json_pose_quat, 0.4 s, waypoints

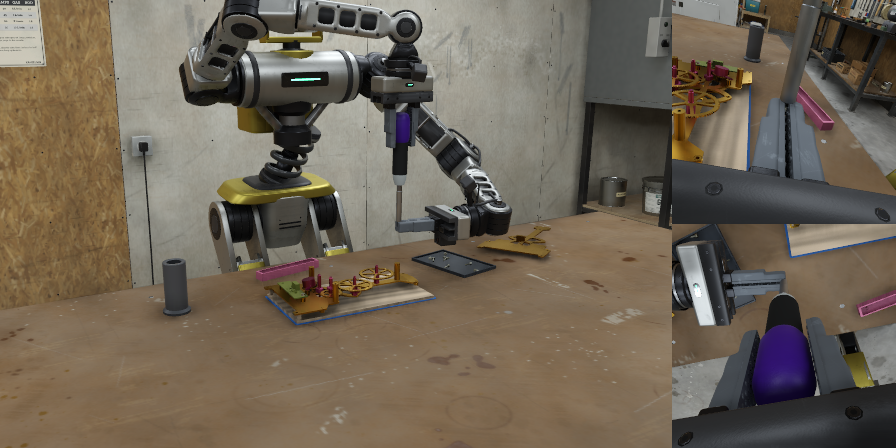R 455 35 266, -2 0 -100, 0 -100 0, 35. L 455 43 95, -17 -98 0, -98 17 0, 2. Base. Camera 1568 -702 450, -85 46 -25, 47 88 -1
{"right": {"position": [0.455, 0.035, 0.266], "rotation": [0.000, 1.000, 0.001, -0.008], "gripper": 0.035}, "left": {"position": [0.455, 0.043, 0.095], "rotation": [0.543, 0.453, -0.541, 0.456], "gripper": 0.002}, "base": [0.000, 0.000, 0.000]}

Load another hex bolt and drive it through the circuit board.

{"right": {"position": [0.456, 0.034, 0.268], "rotation": [0.001, 1.000, 0.001, -0.006], "gripper": 0.025}, "left": {"position": [0.454, 0.044, 0.093], "rotation": [0.542, 0.455, -0.541, 0.454], "gripper": 0.005}}
